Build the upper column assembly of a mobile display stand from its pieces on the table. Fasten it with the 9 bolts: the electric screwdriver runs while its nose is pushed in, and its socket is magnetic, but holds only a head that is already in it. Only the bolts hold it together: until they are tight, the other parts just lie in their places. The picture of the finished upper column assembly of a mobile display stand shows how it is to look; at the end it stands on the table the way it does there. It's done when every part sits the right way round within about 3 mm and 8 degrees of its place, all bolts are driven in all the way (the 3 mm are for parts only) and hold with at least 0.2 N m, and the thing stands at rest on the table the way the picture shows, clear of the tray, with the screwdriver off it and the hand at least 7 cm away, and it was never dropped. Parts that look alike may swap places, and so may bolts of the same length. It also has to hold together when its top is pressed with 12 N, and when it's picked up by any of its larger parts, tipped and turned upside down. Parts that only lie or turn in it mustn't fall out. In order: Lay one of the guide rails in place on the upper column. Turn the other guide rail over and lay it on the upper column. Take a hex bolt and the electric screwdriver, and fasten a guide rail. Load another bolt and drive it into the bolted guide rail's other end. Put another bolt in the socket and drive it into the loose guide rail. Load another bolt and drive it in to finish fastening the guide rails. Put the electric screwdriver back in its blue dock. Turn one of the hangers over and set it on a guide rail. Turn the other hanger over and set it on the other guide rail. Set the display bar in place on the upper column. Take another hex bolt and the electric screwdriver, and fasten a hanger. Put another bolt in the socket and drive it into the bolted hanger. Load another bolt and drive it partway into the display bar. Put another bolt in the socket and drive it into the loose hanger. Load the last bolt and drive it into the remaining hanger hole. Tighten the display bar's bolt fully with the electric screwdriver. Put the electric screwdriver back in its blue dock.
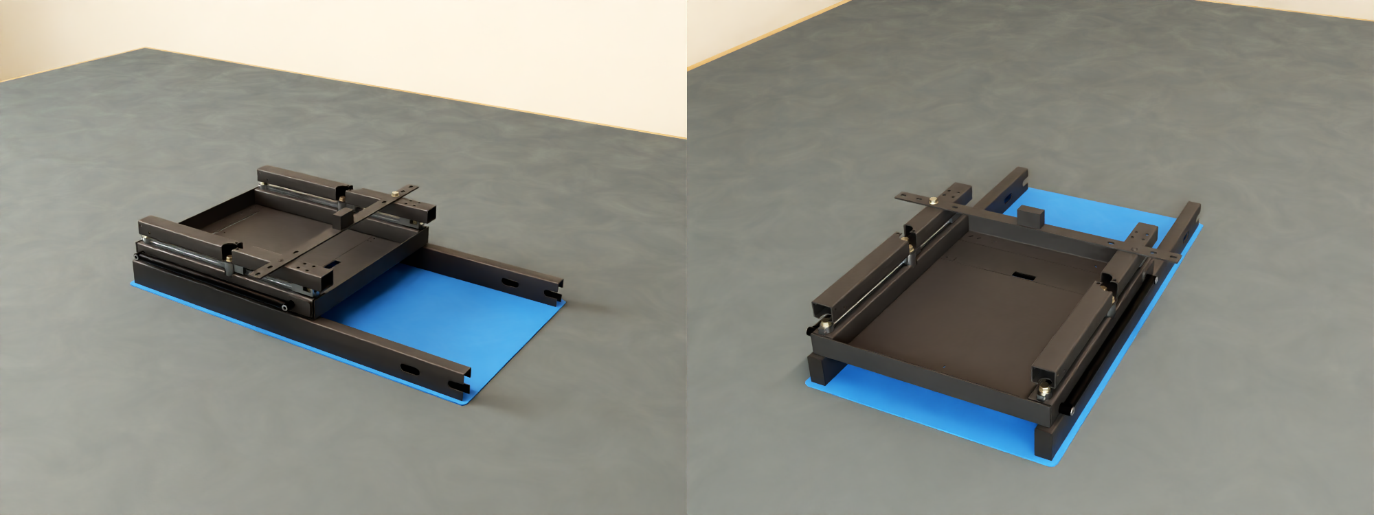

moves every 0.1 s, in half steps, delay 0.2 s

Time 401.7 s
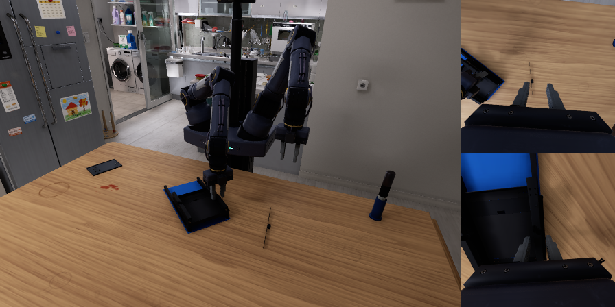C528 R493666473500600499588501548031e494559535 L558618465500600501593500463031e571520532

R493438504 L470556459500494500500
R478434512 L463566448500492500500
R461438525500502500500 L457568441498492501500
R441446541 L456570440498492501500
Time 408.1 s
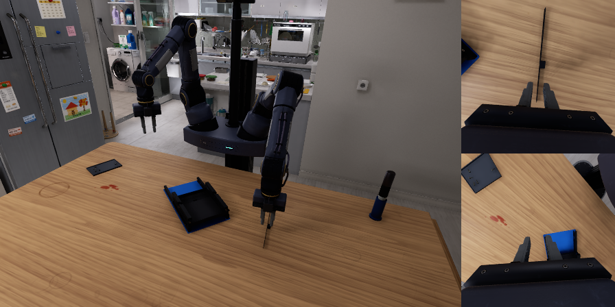C528 R414618525500600500592500540031e451513577 L539670435500600500597500476021e554555488

L498536494500498500500
L499528498
L500518500
L500512500
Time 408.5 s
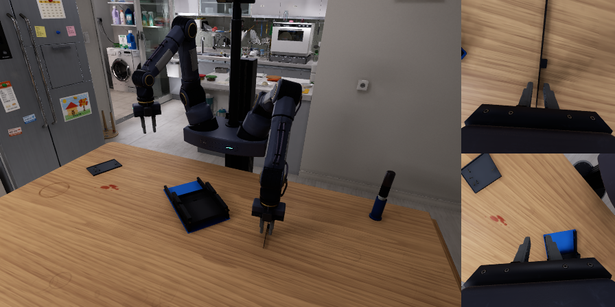C528 R414618525500600500592500540031e451513577 L539677433500600501597500477021e553561485

hold
hold
hold
L499498502500500500479
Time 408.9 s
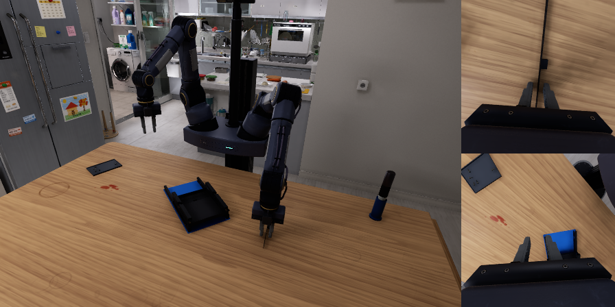C528 R414618525500600500592500540031e451513577 L539679433500600501597500477021e553563485

hold
hold
hold
hold
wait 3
